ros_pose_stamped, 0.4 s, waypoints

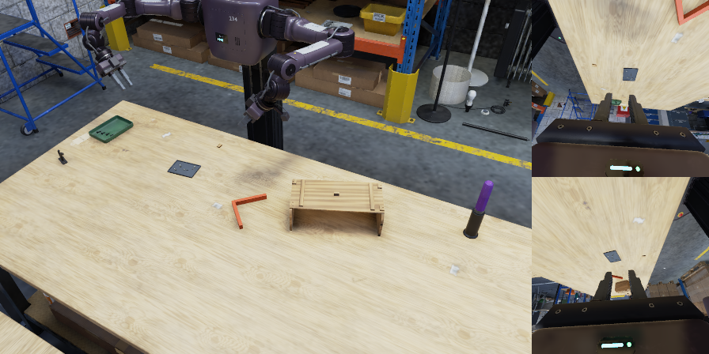R 484 -289 266, 6 64 -76, -100 9 0, 29. L 487 285 264, 6 -64 -76, 100 8 1, 30. Base. Camera 1620 1074 1189, -64 -40 -65, -50 86 -4
right_pose: {position: {x: 0.4844, y: -0.2885, z: 0.2662}, orientation: {x: -0.634, y: 0.693, z: 0.230, w: 0.254}}
right_gripper: {position: 0.0288}
left_pose: {position: {x: 0.4867, y: 0.2847, z: 0.2641}, orientation: {x: 0.638, y: 0.690, z: -0.229, w: 0.255}}
left_gripper: {position: 0.0295}
base: {forward: 0.0000, left: 0.0000, turn_left: 0.000}

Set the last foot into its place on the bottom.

right_pose: {position: {x: 0.4845, y: -0.2888, z: 0.2660}, orientation: {x: -0.634, y: 0.693, z: 0.230, w: 0.254}}
left_pose: {position: {x: 0.4558, y: 0.2271, z: 0.2087}, orientation: {x: 0.799, y: 0.549, z: -0.133, w: 0.208}}
left_gripper: {position: 0.0325}
base: {forward: 0.0000, left: 0.0001, turn_left: 0.000}
